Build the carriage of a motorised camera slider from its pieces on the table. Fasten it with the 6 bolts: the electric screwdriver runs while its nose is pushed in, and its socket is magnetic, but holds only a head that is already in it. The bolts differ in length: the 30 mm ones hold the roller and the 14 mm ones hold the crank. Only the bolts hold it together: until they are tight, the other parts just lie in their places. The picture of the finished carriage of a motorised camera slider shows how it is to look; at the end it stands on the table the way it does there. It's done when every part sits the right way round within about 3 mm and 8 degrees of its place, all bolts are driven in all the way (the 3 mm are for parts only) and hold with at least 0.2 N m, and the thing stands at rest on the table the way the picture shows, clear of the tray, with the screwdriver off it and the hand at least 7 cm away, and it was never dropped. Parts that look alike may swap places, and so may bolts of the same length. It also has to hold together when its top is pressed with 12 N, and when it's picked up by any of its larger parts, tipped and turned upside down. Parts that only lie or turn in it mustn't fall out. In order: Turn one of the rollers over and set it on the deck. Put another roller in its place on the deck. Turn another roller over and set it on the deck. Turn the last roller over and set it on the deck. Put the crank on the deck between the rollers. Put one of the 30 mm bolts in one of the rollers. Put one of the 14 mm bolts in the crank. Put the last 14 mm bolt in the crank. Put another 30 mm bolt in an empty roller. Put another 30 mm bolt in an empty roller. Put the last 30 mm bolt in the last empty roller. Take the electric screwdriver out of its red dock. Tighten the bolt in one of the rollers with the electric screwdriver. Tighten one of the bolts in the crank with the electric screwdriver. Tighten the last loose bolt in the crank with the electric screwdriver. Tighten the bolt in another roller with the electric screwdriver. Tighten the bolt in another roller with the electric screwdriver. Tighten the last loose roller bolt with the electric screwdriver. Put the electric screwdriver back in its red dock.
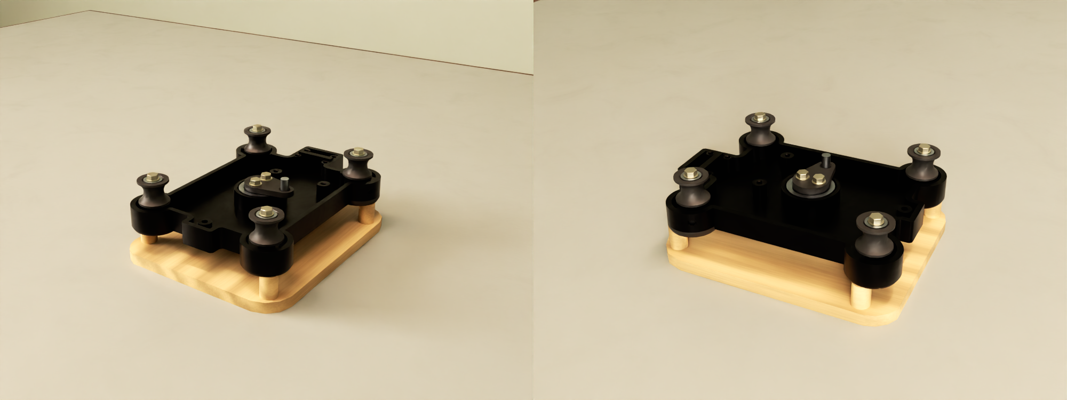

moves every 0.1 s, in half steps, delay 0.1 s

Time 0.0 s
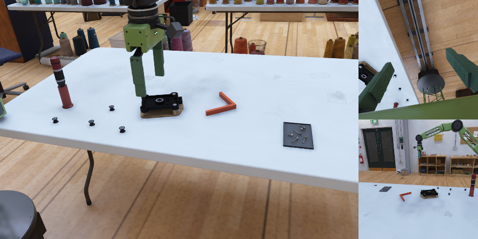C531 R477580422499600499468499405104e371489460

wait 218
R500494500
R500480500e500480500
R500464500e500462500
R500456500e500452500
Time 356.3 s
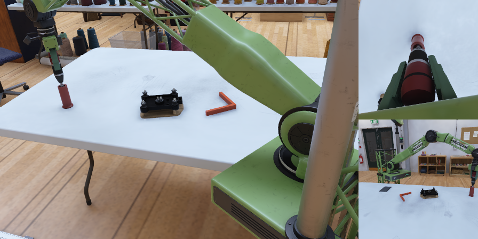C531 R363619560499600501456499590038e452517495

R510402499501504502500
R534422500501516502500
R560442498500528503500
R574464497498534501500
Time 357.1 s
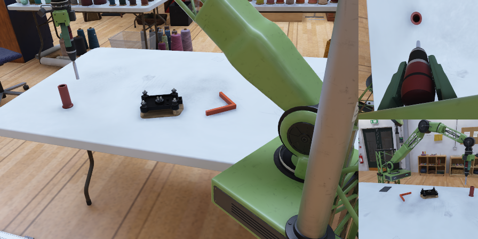C531 R386597559498600501491499600038e471491490

R540496503499514498500
R521496503499506498500
hold
hold
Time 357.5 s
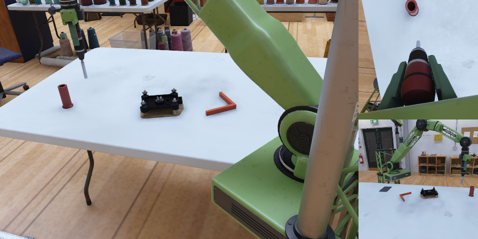C531 R391597560499600500498500600038e474489490

hold
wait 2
B497498500
B489493502
B477486503
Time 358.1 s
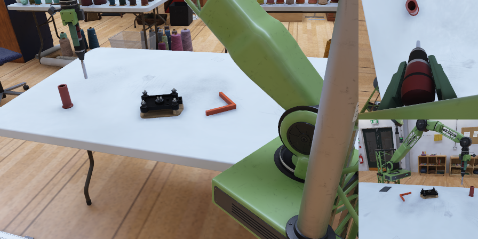C531 R392597559499600500497500600038e474489490

B467478505
B458472506
R503498500 B452470507
B448468507
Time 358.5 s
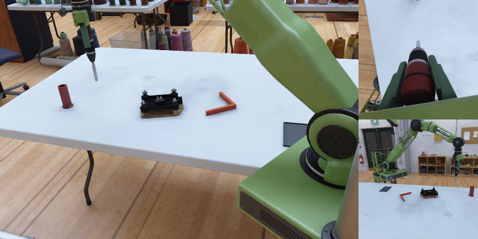C531 R407597551499600500496500600038e488489484

B447467508
B448468507
B452471507
B459475506
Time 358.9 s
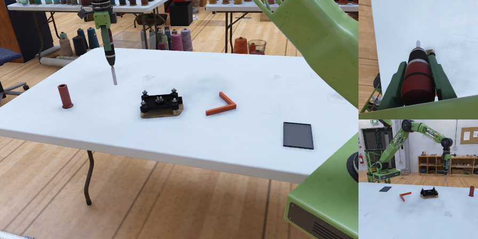C531 R429597538499600500494499600038e511489473

B468481505
B478487503
B490494501
hold
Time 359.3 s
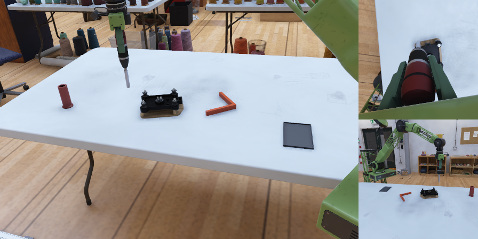C531 R441597531499600501492499600038e527489466

hold
hold
hold
hold
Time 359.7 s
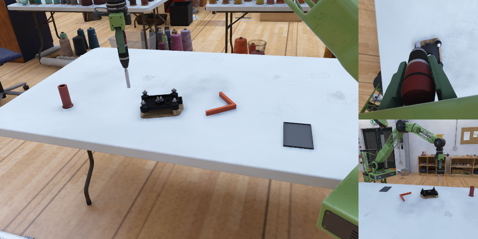C531 R441597531499600500492500600038e527489466

hold
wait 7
R507502499500502500500
R517510498500506500500
R530520495500512500500
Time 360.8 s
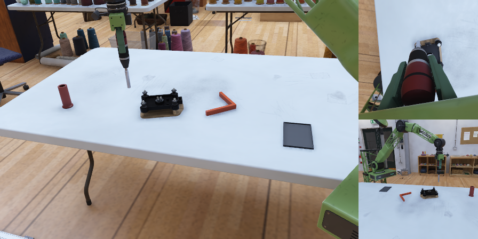C531 R441598531499600500493500600038e527489466

R543532492500518500500
R543534492500518500500
R530530495500512500500
R514520498499506498500
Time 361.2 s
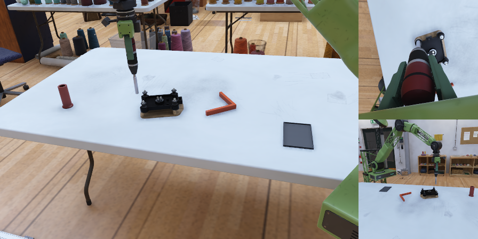C531 R450605529499600501505499600038e531486466

hold
hold
R502496499
hold
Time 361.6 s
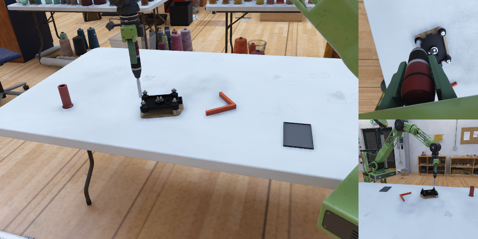C531 R451607529500600500507500600038e530486467

hold
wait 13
R506502500
R511506501
R511508501
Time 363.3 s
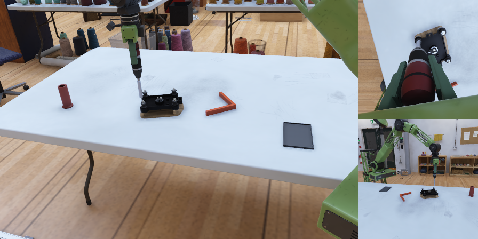C531 R452608529500600500507500600038e531486467

R506508500
R500510500
R500508500
R500506500
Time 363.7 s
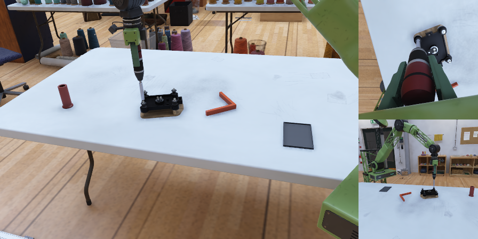C531 R453611529500600500507500600038e531486467

R500506500
R499504498
R497502497
R496506498
